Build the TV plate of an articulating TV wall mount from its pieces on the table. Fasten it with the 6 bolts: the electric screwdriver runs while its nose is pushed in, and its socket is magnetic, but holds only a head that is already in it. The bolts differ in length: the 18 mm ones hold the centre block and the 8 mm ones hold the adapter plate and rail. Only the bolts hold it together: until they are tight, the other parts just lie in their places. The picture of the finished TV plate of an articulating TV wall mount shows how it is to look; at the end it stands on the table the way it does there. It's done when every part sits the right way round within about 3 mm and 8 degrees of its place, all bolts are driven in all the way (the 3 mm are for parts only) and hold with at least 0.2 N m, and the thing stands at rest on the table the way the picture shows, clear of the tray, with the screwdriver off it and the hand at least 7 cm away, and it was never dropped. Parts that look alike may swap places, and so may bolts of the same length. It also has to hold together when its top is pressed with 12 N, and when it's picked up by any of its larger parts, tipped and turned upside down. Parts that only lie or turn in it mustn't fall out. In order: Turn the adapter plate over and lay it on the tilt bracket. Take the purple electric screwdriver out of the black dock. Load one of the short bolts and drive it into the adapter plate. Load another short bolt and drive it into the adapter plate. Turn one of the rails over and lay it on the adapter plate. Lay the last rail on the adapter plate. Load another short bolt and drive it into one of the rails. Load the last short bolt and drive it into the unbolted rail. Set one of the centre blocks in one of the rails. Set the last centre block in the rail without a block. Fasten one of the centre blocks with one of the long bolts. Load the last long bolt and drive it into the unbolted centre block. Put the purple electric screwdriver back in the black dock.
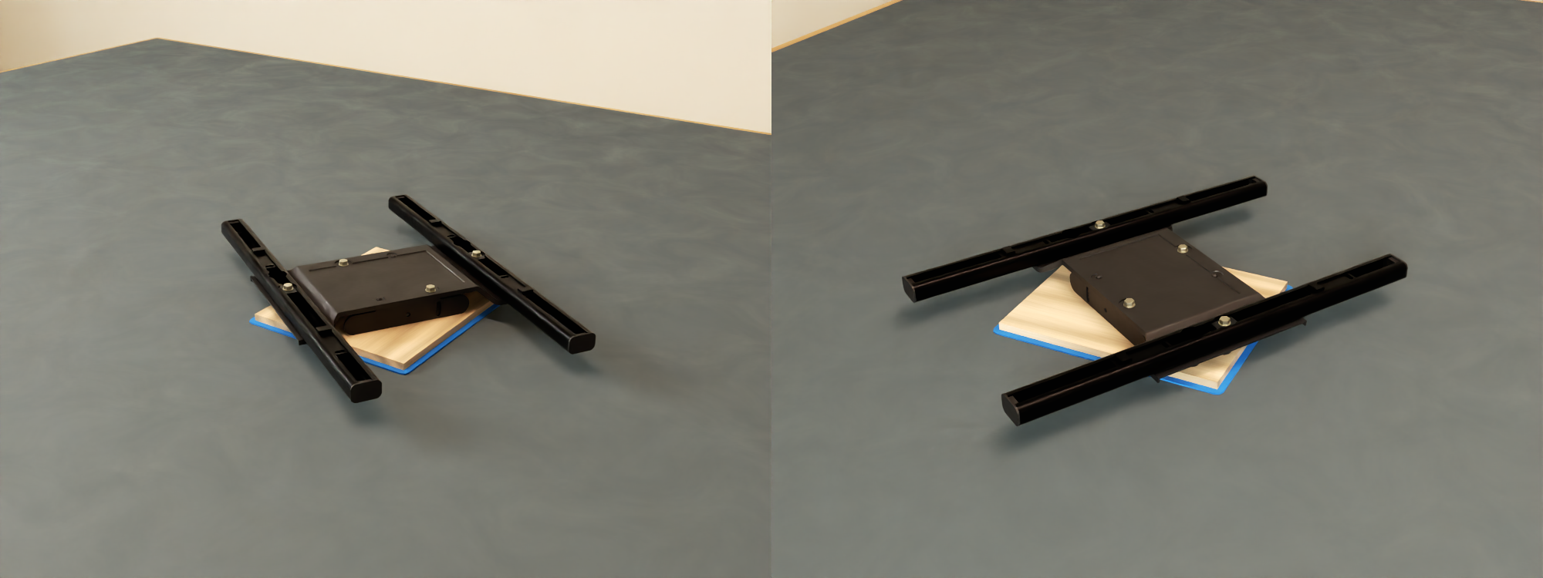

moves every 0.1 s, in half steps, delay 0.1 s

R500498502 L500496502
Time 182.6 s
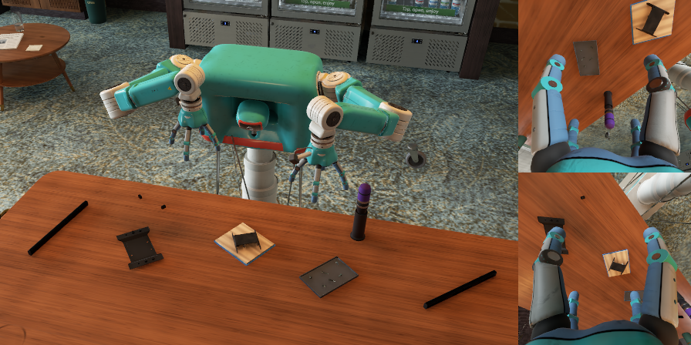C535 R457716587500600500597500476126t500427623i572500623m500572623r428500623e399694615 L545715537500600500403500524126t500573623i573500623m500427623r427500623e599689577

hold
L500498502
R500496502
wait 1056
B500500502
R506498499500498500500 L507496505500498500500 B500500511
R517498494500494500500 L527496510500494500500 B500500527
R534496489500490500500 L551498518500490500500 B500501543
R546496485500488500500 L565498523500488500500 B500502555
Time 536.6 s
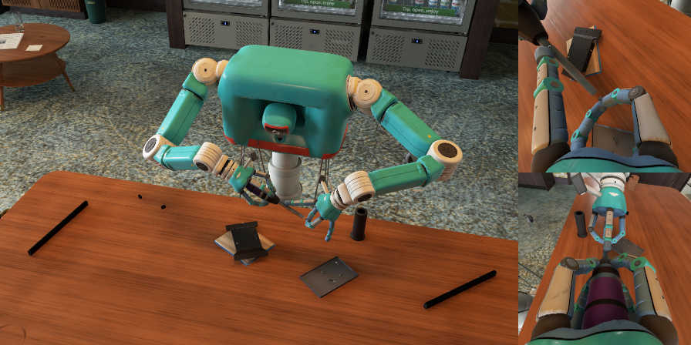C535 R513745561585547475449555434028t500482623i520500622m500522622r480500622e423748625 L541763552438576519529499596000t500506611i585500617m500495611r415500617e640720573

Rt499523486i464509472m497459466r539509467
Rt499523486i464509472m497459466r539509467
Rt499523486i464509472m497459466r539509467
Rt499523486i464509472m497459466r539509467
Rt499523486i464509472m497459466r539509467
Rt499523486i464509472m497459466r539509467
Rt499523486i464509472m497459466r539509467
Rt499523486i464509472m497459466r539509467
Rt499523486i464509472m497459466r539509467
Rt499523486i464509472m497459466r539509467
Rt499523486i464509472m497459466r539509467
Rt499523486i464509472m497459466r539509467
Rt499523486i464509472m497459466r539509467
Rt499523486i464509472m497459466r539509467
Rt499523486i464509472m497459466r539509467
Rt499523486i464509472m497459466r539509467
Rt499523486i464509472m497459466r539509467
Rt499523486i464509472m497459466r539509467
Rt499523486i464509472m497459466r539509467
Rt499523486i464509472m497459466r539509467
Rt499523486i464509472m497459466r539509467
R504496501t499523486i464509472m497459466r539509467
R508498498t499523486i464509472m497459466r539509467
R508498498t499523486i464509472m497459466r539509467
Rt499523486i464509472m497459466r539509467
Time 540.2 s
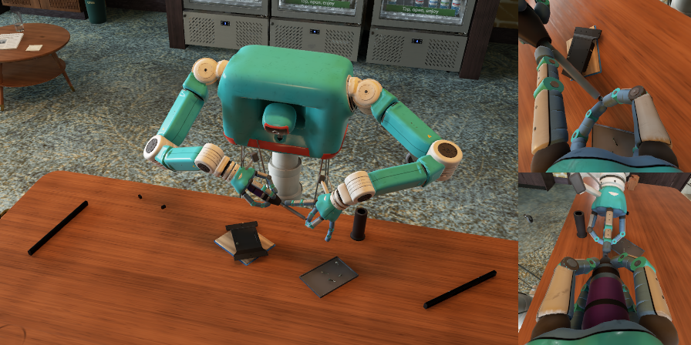C535 R514745561585547475449555434028t500482623i520500622m500522622r480500622e424748624 L541763552438576519529499596000t500506611i585500617m500495611r415500617e640720573

Rt499523486i464509472m497459466r539509467
Rt499523486i464509472m497459466r539509467 Lt500498499
Rt499523486i464509472m497459466r539509467
Rt499523486i464509472m497459466r539509467
Rt499523486i464509472m497459466r539509467
Rt499523486i464509472m497459466r539509467
Rt499523486i464509472m497459466r539509467
R502496501t499523486i464509472m497459466r539509467
R504496501t499523486i464509472m497459466r539509467
R504496501t499523486i464509472m497459466r539509467
R504496501t499523486i464509472m497459466r539509467
Rt499523486i464509472m497459466r539509467
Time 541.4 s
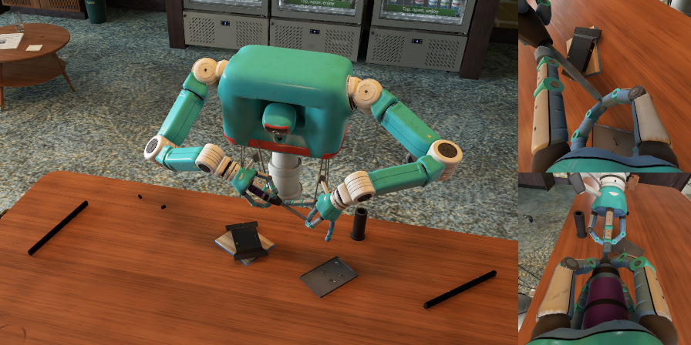C535 R515745561585547475449555434028t500482623i520500622m500522622r480500622e425748624 L541763552438576519529499596000t500506611i585500617m500494611r415500617e640720573

R502496501t499523486i464509472m497459466r539509467
R502498501t499523486i464509472m497459466r539509467
Rt499523486i464509472m497459466r539509467
R502498501t499523486i464509472m497459466r539509467
Rt499523486i464509472m497459466r539509467
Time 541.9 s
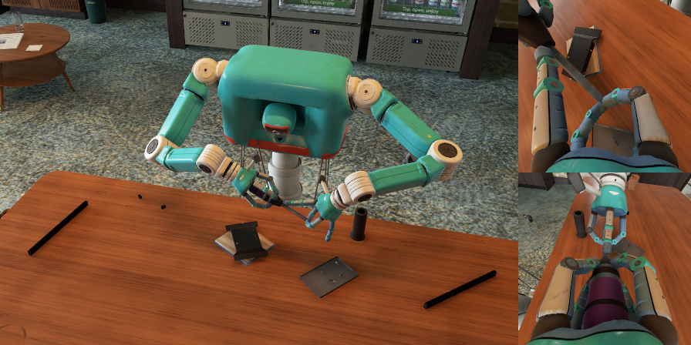C535 R515746560585547475449555434028t500482623i520500622m500522622r480500622e425748624 L541763552438576519529499596000t500506611i585500617m500494610r415500617e640720573

R502498501t499523486i464509472m497459466r539509467
Rt499523486i464509472m497459466r539509467
R502496501t499523486i464509472m497459466r539509467
R504498501t499523486i464509472m497459466r539509467
Rt499523486i464509472m497459466r539509467
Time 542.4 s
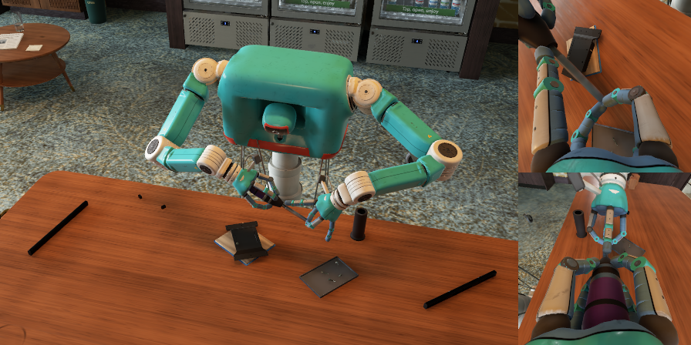C535 R516747560584547475449555434028t500482623i520500622m500522622r480500622e425748624 L542763552438576519529499596000t500506611i585500617m500494610r415500617e640720573

R501496502t499523486i464509472m497459466r539509467 L501498502
Rt499523486i464509472m497459466r539509467
Rt499523486i464509472m497459466r539509467
Rt499523486i464509472m497459466r539509467 L501496502
Rt499523486i464509472m497459466r539509467 Lm500503498
Rt499523486i464509472m497459466r539509467
Rt499523486i464509472m497459466r539509467
Rt499523486i464509472m497459466r539509467
Rt499523486i464509472m497459466r539509467
Rt499523486i464509472m497459466r539509467
R501494502t499523486i464509472m497459466r539509467
R495490504t499523486i464509472m497459466r539509467
R489486505t499523486i464509472m497459466r539509467
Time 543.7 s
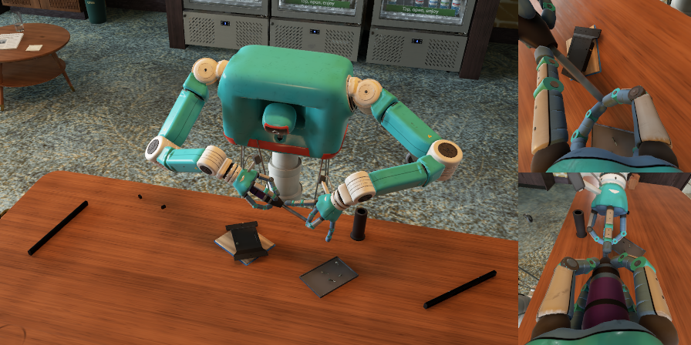C535 R516747560585547475449555434028t500482623i520500622m500522622r480500622e426748624 L542763552438576519529499596000t500506611i585500617m500494610r415500617e640720573

R481482507t499523486i464509472m497459466r539509467
R475482509t499523486i464509472m497459466r539509467 L501496502
R481488507t499523486i464509472m497459466r539509467
Rt499523486i464509472m497459466r539509467 Lm500502499
Rt499523486i464509472m497459466r539509467
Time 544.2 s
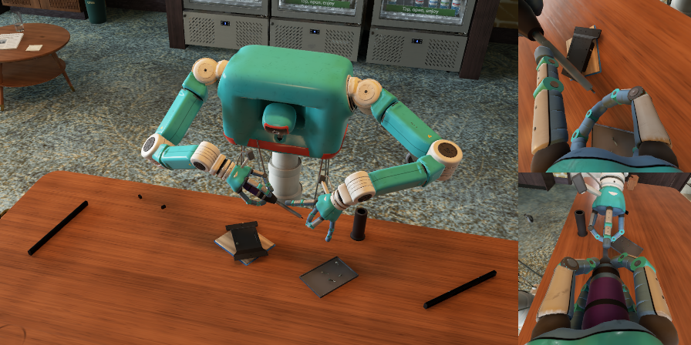C535 R511744562585547475449555434028t500482623i520500622m500522622r480500622e422747626 L542763552438576519529499596000t500505610i586500617m500495610r415500617e640720573

Rt499523486i464509472m497459466r539509467
Rt499523486i464509472m497459466r539509467
R501494502t499523486i464509472m497459466r539509467 Lm500502499
Rt499523486i464509472m497459466r539509467
Rt499523486i464509472m497459466r539509467 Lt500498499
Rt499523486i464509472m497459466r539509467
Rt499523486i464509472m497459466r539509467
Rt499523486i464509472m497459466r539509467 Lm500503498
Rt499523486i464509472m497459466r539509467
Rt499523486i464509472m497459466r539509467
Rt499523486i464509472m497459466r539509467
Rt499523486i464509472m497459466r539509467
Rt499523486i464509472m497459466r539509467
Rt499523486i464509472m497459466r539509467
Rt499523486i464509472m497459466r539509467
Rt499523486i464509472m497459466r539509467
Rt499523486i464509472m497459466r539509467
Rt499523486i464509472m497459466r539509467
Rt499523486i464509472m497459466r539509467
Rt499523486i464509472m497459466r539509467
Rt499523486i464509472m497459466r539509467
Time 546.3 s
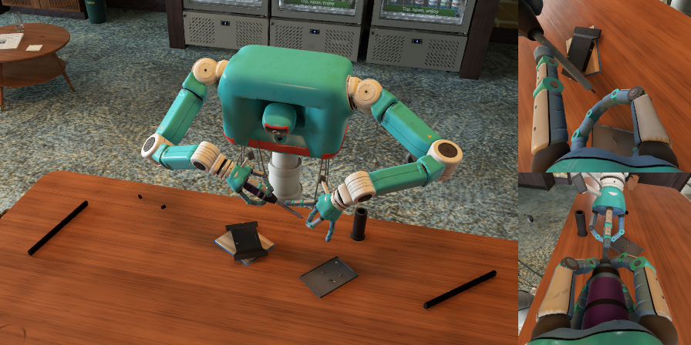C535 R511744562585547475449555434028t500482623i520500622m500522622r480500622e422747626 L542763552438576519529499596000t500505610i586500617m500496610r415500617e640720573

Rt499523486i464509472m497459466r539509467
Rt499523486i464509472m497459466r539509467
Rt499523486i464509472m497459466r539509467
Rt499523486i464509472m497459466r539509467
Rt499523486i464509472m496459466r539509467
Rt499523486i464509472m496459466r539509467
R493490504t499523486i464509472m496459466r539509467 Lt500495496i504500497m500508494r499500499
R478480510501500502500t499523486i464509472m496459466r539509467 Lt500489490m500517485r500500499
R470476512503500510500t499523486i464509472m496459466r539509467 L506496498501496496500t500483484i502500499m500523474r503500501
R477478508506500523500t499523486i464509472m496459466r539509467 L518494491506488490500t500483483i499500500m500524473r504500503
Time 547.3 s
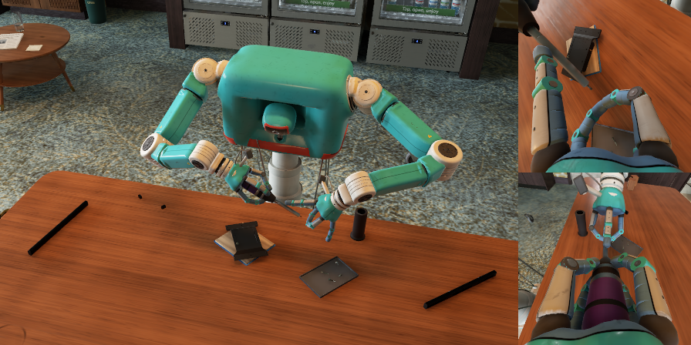C535 R509743562584547475449555434028t500482623i520500622m500522622r480500622e421747626 L542763552438576519529499596000t500504610i587500616m500496610r415500617e640720573

R489482505511502532500t499523486i464509472m496459466r539509467 L529490484510482483500i499500501r503500502
R496486501513502534500t499523486i464509472m496459466r539509467 L536488480513476480500i498500501r504500502
R498486501512502534500t499523486i464509472m496459466r539509467 L538490479513474478500i496500503r506500503
R501486502512502536500t499523486i464509472m496459466r539509467 L540490479511474478500i497500502
R501486502512502536500t499523486i464509472m496459466r539509467 L540490479511472478500i497500502
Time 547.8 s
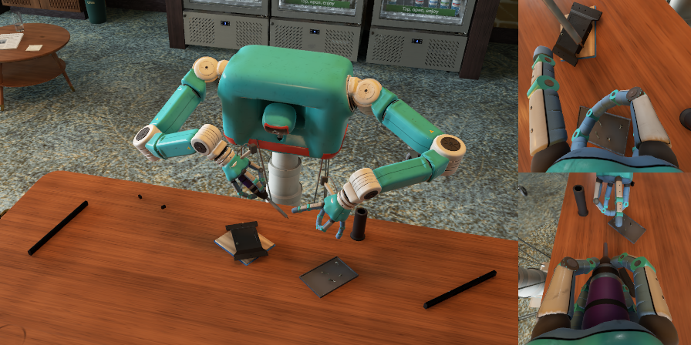C535 R505740563568570479435545439028t500482623i520500622m500522622r480500622e419733617 L549762547448584516510487599000t500503610i585500617m500496610r421500620e642714573

R498486501512502536500t499523486i464509472m496459466r539509467 L540488479511472478500i501500500r502500501
R498488501512502534500t499523486i464509472m496459466r539509467 L538488479509472479500
R501488502512502534500t499523486i464509472m496459466r539509467 L538488479507472479500
R501486502512502536500t499523486i464509472m496459466r539509467 L540490479507472479500i500500499
R500486500512502536500t499523486i464509472m496459466r539509467 L539488477507470479500i498500501
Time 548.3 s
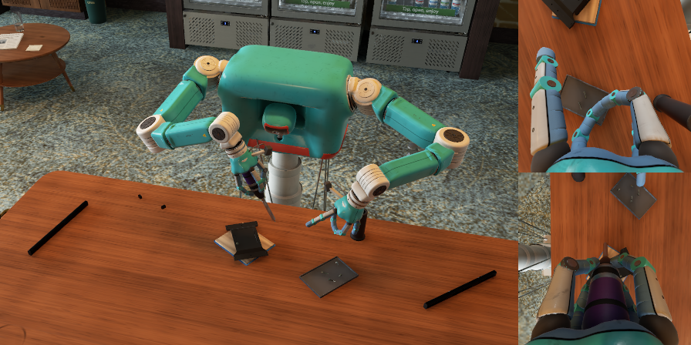C535 R504739563543589487422529444028t500482623i520500622m500522622r480500622e426717606 L559760542460591513484480597000t500503610i583500618m500496610r424500622e643708573

R501488502512502534500t499523486i464509472m496459466r539509467 L540488479505470480500i496500502
R501490502510502535500t499523486i464509472m496459466r539509467 L538488479503470481500i495500503
R501500502509502533500t499523486i464509472m496459466r539509467e538448481 L538490479503470481500i496500502
R501524502507502527500t499523486i464509472m496459466r539509467e528464488 L537490477501470481500i497500501
R498540501505500517500t499523486i464509472m496459466r539509467 L537492477501468481500i498500501
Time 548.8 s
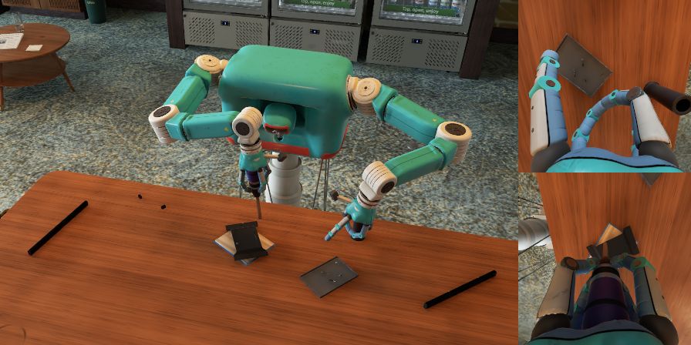C535 R504738563508600498415506448028t500482623i520500622m500522622r480500622e438704599 L571758534476597508451481585000t500503610i579500620m500496610r424500622e643703572

R501542502502500508500t499523486i464509472m496459466r539509467 L538490479501468481500i498500501
R501530502t499523486i464509472m496459466r539509467 L538488481499470482500i498500501
Rt499523486i464509472m496459466r539509467 L538488481497468482500
Rt499523486i464509472m496459466r539509467 L536490482497470482500
Rt499523486i464509472m496459466r539509467 L531492483496474485500i499500500
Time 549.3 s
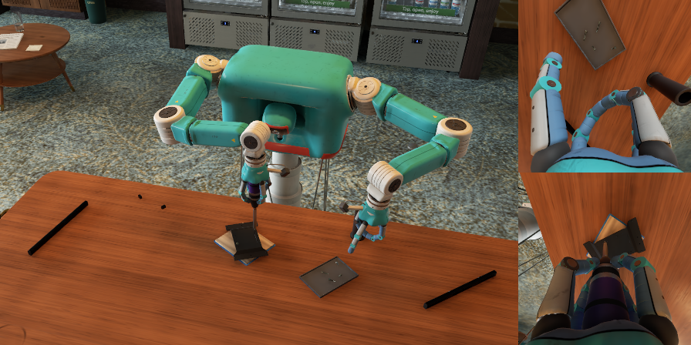C535 R503748563500600500414500449028t500482623i520500622m500522622r480500622e440705598 L581756528491600503428491568000t500503610i576500622m500496610r424500622e643700572

Rt499523486i464509472m496459466r539509467 L522494488497482490500
R501496502t499523486i464509472m496459466r539509467 L511496495498492494500
Rt499523486i464509472m496459466r539509467 L504496501499498498500
Rt499523486i464509472m496459466r539509467
Rt499523486i464509472m496459466r539509467
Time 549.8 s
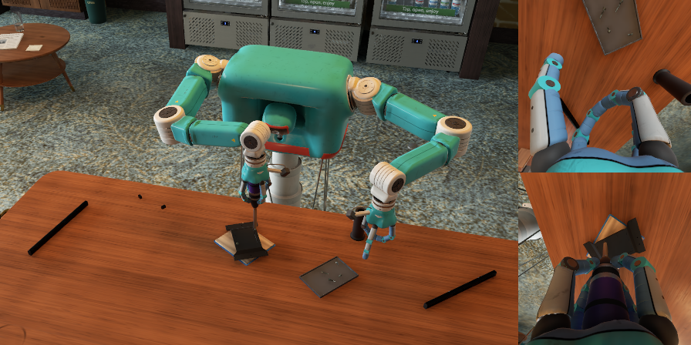C535 R503748563500600500414500449028t500482623i520500622m500522622r480500622e440705598 L588755525500600501416500555000t500503610i575500622m500496610r424500622e643699572

Rt499523486i464509472m496459466r539509467
Rt499523486i464509472m496459466r539509467
Rt499523486i464509472m496459466r539509467
Rt499523486i464509472m496459466r539509467
Rt499523486i464509472m496459466r539509467
Rt499523486i464509472m496459466r539509467
Rt499523486i464509472m496459466r539509467
Rt499523486i464509472m496459466r539509467
Rt499523486i464509472m496459466r539509467
Rt499523486i464509472m496459466r539509467
Rt499523486i464509472m496459466r539509467
Rt499523486i464509472m496459466r539509467
Rt499523486i464509472m496459466r539509467
Rt499523486i464509472m496459466r539509467
Rt499523486i464509472m496459466r539509467
Rt499523486i464509472m496459466r539509467
Rt499523486i464509472m496459466r539509467
Rt499523486i464509472m496459466r539509467
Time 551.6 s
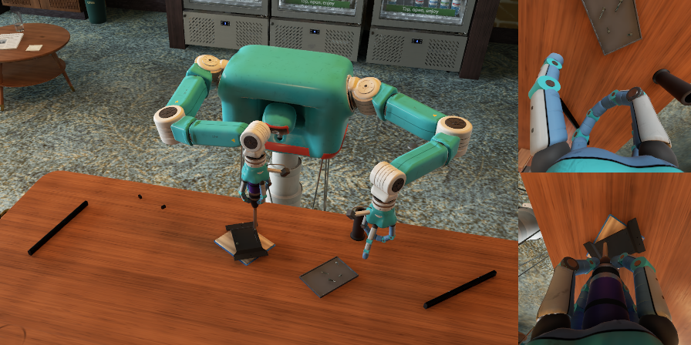C535 R503748563500600500414500449028t500482623i520500622m500522622r480500622e440705598 L587755525500600501417500555000t500503610i575500622m500496610r424500622e643699572

Rt499523486i464509472m496459466r539509467
Rt499523486i464509472m496459466r539509467
Rt499523486i464509472m496459466r539509467
Rt499523486i464509472m496459466r539509467
Rt499523486i464509472m496459466r539509467
Rt499523486i464509472m496459466r539509467
Rt499523486i464509472m496459466r539509467
Rt499523486i464509472m496459466r539509467
Rt499523486i464509472m496459466r539509467
Rt499523486i464509472m496459466r539509467
Rt499523486i464509472m496459466r539509467
Rt499523486i464509472m496459466r539509467
Rt499523486i464509472m496459466r539509467
Rt499523486i464509472m496459466r539509467
Rt499523486i464509472m496459466r539509467
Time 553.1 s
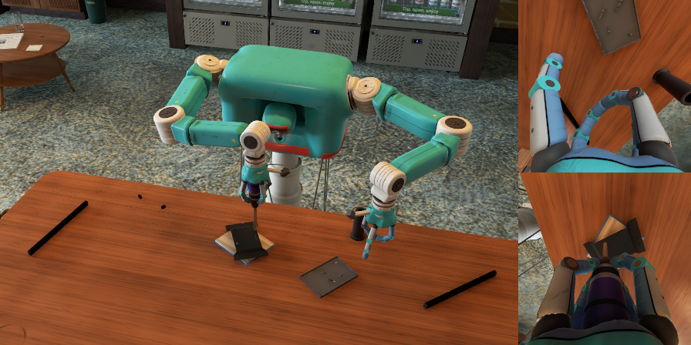C535 R503748563500600500414500449028t500482623i520500622m500522622r480500622e440705598 L587755525500600501417500555000t500503610i575500622m500496610r424500622e643699572

Rt499523486i464509472m496459466r539509467
Rt499523486i464509472m496459466r539509467
Rt499523486i464509472m496459466r539509467
Rt499523486i464509472m496459466r539509467
Rt499523486i464509472m496459466r539509467
Rt499523486i464509472m496459466r539509467
Rt499523486i464509472m496459466r539509467
Rt499523486i464509472m496459466r539509467
Rt499523486i464509472m496459466r539509467
Rt499523486i464509472m496459466r539509467
Rt499523486i464509472m496459466r539509467
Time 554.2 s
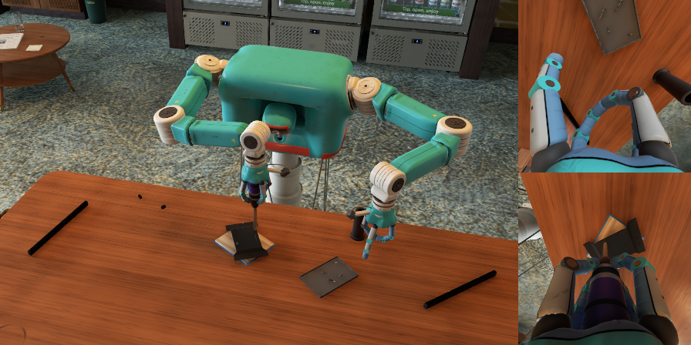C535 R503748563500600500414500449028t500482623i520500622m500522622r480500622e440705598 L587755525500600501417500555000t500503610i575500622m500496610r424500622e643699572

Rt499523486i464509472m496459466r539509467
Rt499523486i464509472m496459466r539509467
Rt499523486i464509472m496459466r539509467
Rt499523486i464509472m496459466r539509467
Rt499523486i464509472m496459466r539509467
Rt499523486i464509472m496459466r539509467
Rt499523486i464509472m496459466r539509467
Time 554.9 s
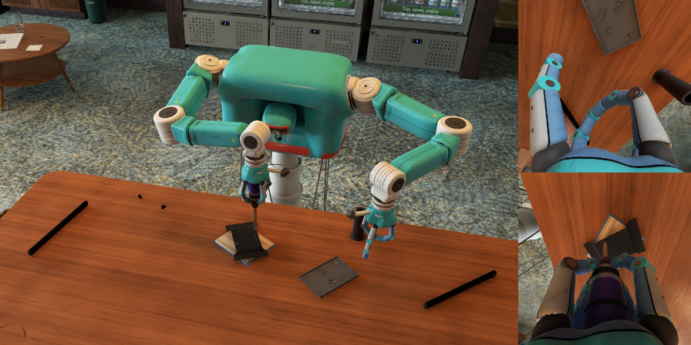C535 R503748563500600500414500449028t500482623i520500622m500522622r480500622e440705598 L587755525500600501417500555000t500503610i575500622m500496610r424500622e643699572

Rt499523486i464509472m496459466r539509467
Rt499523486i464509472m496459466r539509467
Rt499523486i464509472m496459466r539509467
Rt499523486i464509472m496459466r539509467
Rt499523486i464509472m496459466r539509467
R499504504t499523486i464509472m496459466r539509467
R497512505t499523486i464509472m496459466r539509467
R497510505t499523486i464509472m496459466r539509467
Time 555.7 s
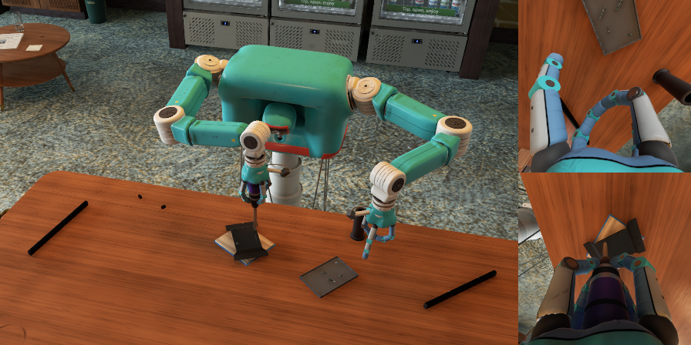C535 R503749563500600500414500449028t500482623i520500622m500522622r480500622e440706598 L588755525500600501417500555000t500503610i575500622m500496610r424500622e643699572

Rt499523486i464509472m496459466r539509467
Rt499523486i464509472m496459466r539509467
Rt499523486i464509472m496459466r539509467
Rt499523486i464509472m496459466r539509467
Rt499523486i464509472m496459466r539509467
Rt499523486i464509472m496459466r539509467
Rt499523486i464509472m496459466r539509467
Rt499523486i464509472m496459466r539509467
R501496502t499523486i464509472m496459466r539509467
R500498500t499523486i464509472m496459466r539509467
R500500500t499523486i464509472m496459466r539509467
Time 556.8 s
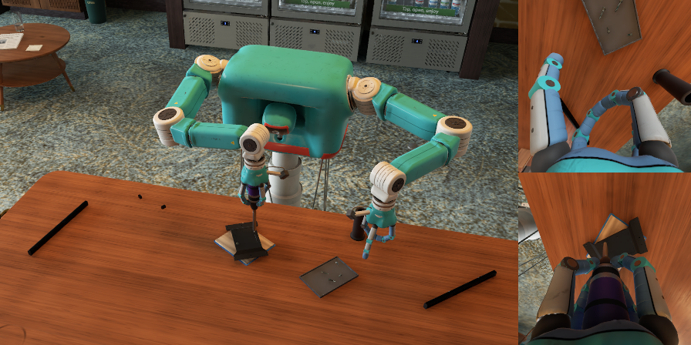C535 R503751564500600500414500449028t500482623i520500622m500522622r480500622e439707599 L587755525500600501417500555000t500503610i575500622m500496610r424500622e643699572

R501500502t499523486i464509472m496459466r539509467
R501500504t499523486i464509472m496459466r539509467
R501500504t499523486i464509472m496459466r539509467
R501502502t499523486i464509472m496459466r539509467
R501504502t499523486i464509472m496459466r539509467
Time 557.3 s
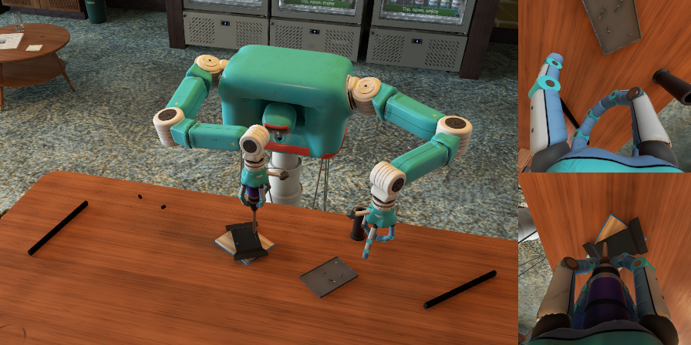C535 R503751564500600500414500449028t500482623i520500622m500522622r480500622e439708599 L588755525500600501417500555000t500503610i575500622m500496610r424500622e643699572

R501494502t499523487i464509473m496459467r539509468
Rt499523487i464509473m496459467r539509468
Rt499523486i464509472m496459466r539509467
Rt499523486i464509472m496459466r539509467
Rt499523486i464509472m496459466r539509467
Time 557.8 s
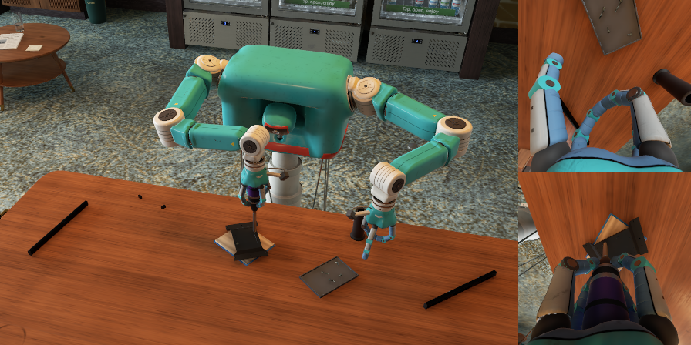C535 R503752564500600500414500449028t500482623i520500622m500522622r480500622e439708599 L587756525500600501417500555000t500503610i575500622m500496610r424500622e643699572

Rt499523486i464509472m496459466r539509467
Rt499523486i464509472m496459466r539509467
Rt499523486i464509472m496459466r539509467
Rt499523486i464509472m496459466r539509467
Rt499523486i464509472m496459466r539509467
R501496502t499523486i464509472m496459466r539509467
R501498502t499523486i464509472m496459466r539509467
Rt499523486i464509472m496459466r539509467
R500500500t499523486i464509472m496459466r539509467
Rt499523486i464509472m496459466r539509467
R500498500t499523486i464509472m496459466r539509467
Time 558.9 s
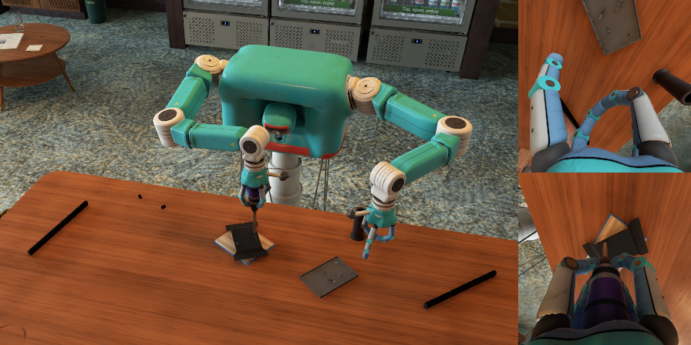C535 R503752564500600500414500449028t500481623i520500622m500522622r480500622e439708599 L588755525500600501417500555000t500503610i575500622m500496610r424500622e643699572

R500498500t499523486i464509472m496459466r539509467
Rt499523486i464509472m496459466r539509467
R500498500t499523486i464509472m496459466r539509467
Rt499523486i464509472m496459466r539509467
Rt499523487i464509473m496459467r539509468
Rt499523487i464509473m496459467r539509468
Rt499523487i464509473m496459467r539509468
R501496502t499523486i464509472m496459466r539509467
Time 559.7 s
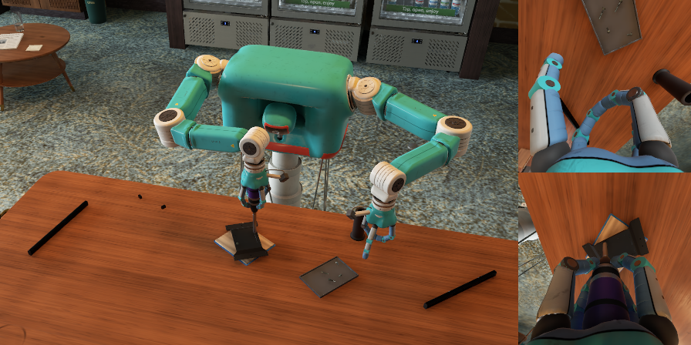C535 R503753563501600501414501449028t500481623i520500622m500522622r480500622e440708599 L588755525500600501417500555000t500503610i575500622m500496610r424500622e643699572

Rt499523486i464509472m496459466r539509467
R501496502t499523486i464509472m496459466r539509467
Rt499523487i464509473m496459467r539509468
Rt499523487i464509473m496459467r539509468
R501496502t499523486i464509472m496459466r539509467
Rt499523486i464509472m496459466r539509467
Rt499523486i464509472m496459466r539509467
Rt499523487i464509473m496459467r539509468
Rt499523487i464509473m496459467r539509468
Rt499523486i464509472m496459466r539509467e512552507
Rt499523486i464509472m496459466r539509467
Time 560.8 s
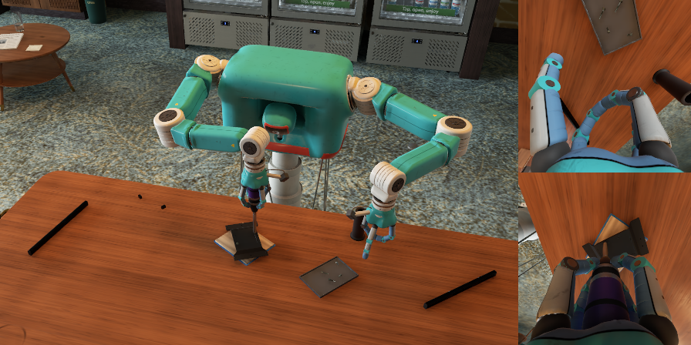C535 R503753564500600500414500449028t500482623i520500622m500522622r480500622e440708599 L588755525500600501417500555000t500503610i575500622m500496610r424500622e643699572

Rt499523486i464509472m496459466r539509467
Rt499523487i464509473m496459467r539509468
R501498502t499523487i464509473m496459467r539509468
R501502502t499523486i464509472m496459466r539509467
R501504502t499523486i464509472m496459466r539509467
Rt499523487i464509473m496459467r539509468
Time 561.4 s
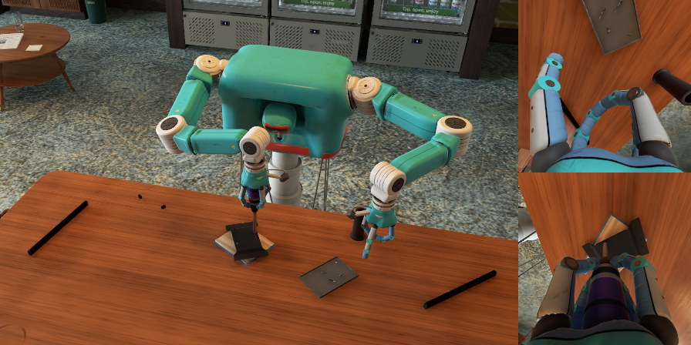C535 R503753564500600500414500449028t500482623i520500622m500522622r480500622e441715600 L588755525500600501417500555000t500503610i575500622m500496610r424500622e643699572

Rt499523487i464509473m496459467r539509468
R500504500t499523487i464509473m496459467r539509468
Rt499523487i464509473m496459467r539509468
R499504502t499523487i464509473m496459467r539509468
Rt499523487i464509473m496459467r539509468
R500504500t499523486i464509472m496459467r539508467
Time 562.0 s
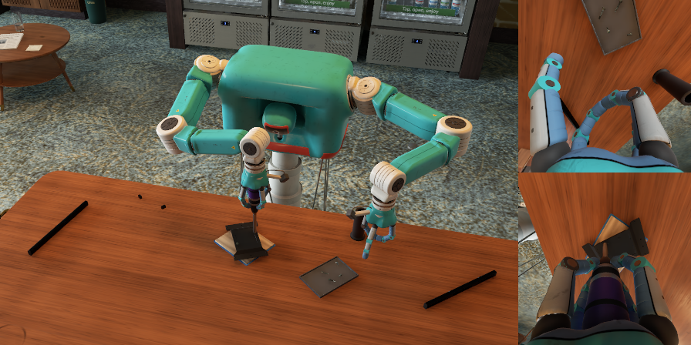C535 R503753564500600500414500449028t500482623i520500622m500522622r480500622e441715600 L588755525500600501417500555000t500503610i575500622m500496610r424500622e643699572

R500504500t499523486i464509472m496459467r539508467
Rt499523487i464509473m496459467r539509468
R501504502t499523487i464509473m496459467r539509468
Rt499523487i464509473m496459467r539509468
R499506502t499523487i464509473m496459467r539509468
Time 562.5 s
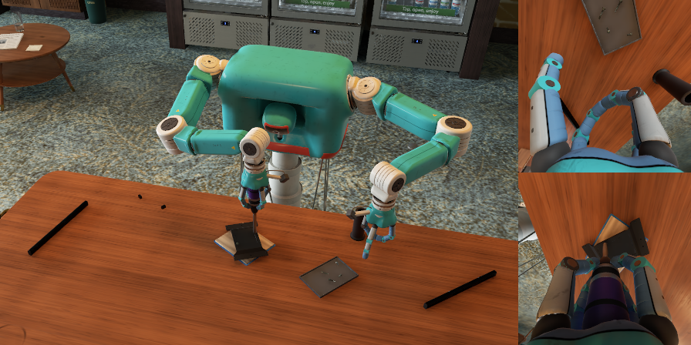C535 R503754564500600500414500449028t500482623i520500622m500522622r480500622e441715600 L588755525500600501417500555000t500503610i575500622m500496610r424500622e643699572

Rt499523486i464509472m496459467r539509467
Rt499523486i464509472m496459467r539508467
R500504500t499523486i464509472m496459467r539508467
Rt499523487i464509473m496459467r539509468
Rt499523487i464509473m496459467r539509468
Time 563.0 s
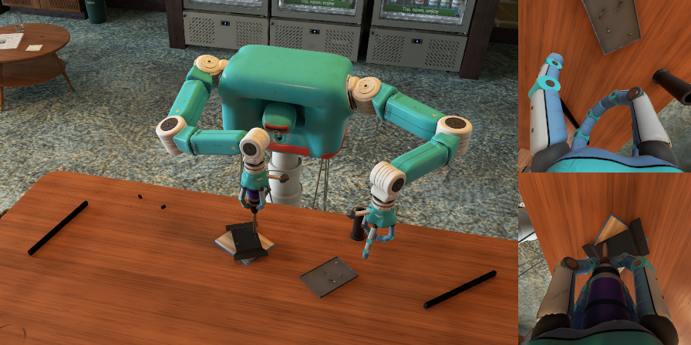C535 R503754564500600500414500449028t500482623i520500622m500522622r480500622e441716600 L588755525500600501417500555000t500503610i575500622m500496610r424500622e643699572

Rt499523487i464509473m496459467r539509468
R501506502t499523487i464509473m496459467r539509468
Rt499523487i464509473m496459467r539509468
Rt499523486i464509472m496459467r539509467
Rt499523486i464509472m496459467r539508467
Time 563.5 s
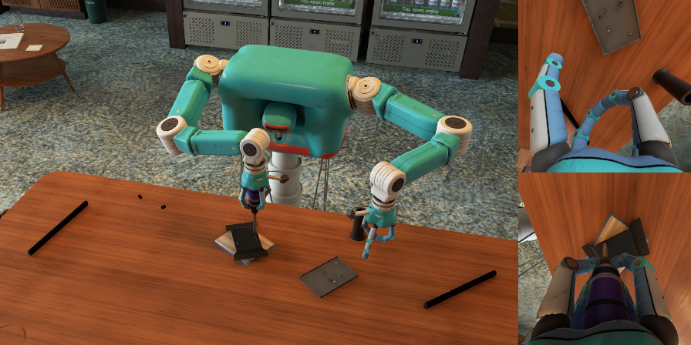C535 R503754564500600500414500449028t500482623i520500622m500522622r480500622e441716600 L588755525500600500417500555000t500503610i575500622m500496610r424500622e643699572

Rt499523487i464509473m496459467r539509468
Rt499523487i464509473m496459467r539509468
Rt499523487i464509473m496459467r539509468
R498506501t499523486i464509472m496459467r539508467
Rt499523487i464509473m496459467r539509468
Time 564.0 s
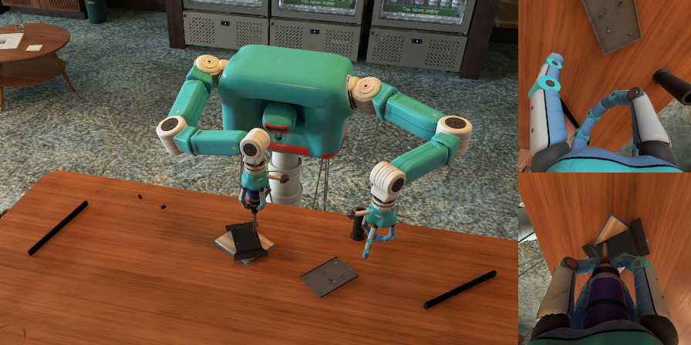C535 R503754564500600500414500449028t500482623i520500622m500522622r480500622e441716600 L588755525500600500417500555000t500503610i575500622m500496610r424500622e643699572

Rt499523487i464509473m496459467r539509468
Rt499523487i464509473m496459467r539509468
Rt499523486i464509472m496459467r539509467
Rt499523486i464509472m496459467r539509467
Rt499523487i464509473m496459467r539509468
R501506502t499523487i464509473m496459467r539509468
Rt499523487i464509473m496459467r539509468
Rt499523486i464509473m496459467r539509468
Rt499523486i464509472m496459467r539509467
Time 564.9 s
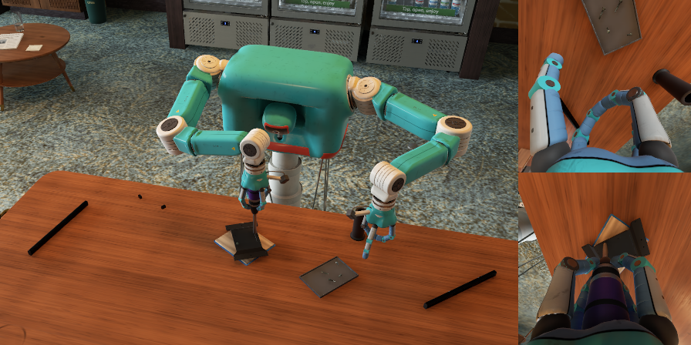C535 R503754564500600500414500449028t500482623i520500622m500522622r480500622e441716600 L588755525500600500417500555000t500503610i575500622m500496610r424500622e643699572

Rt499523487i464509473m496459467r539509468
Rt499523487i464509473m496459467r539509468
Rt499523487i464509473m496459467r539509468
Rt499523486i464509473m496459467r539509468
Rt499523486i464509473m496459467r539509468e541592520
Rt499523486i464509473m496459467r539509468
Rt499523487i464509473m496459467r539509468
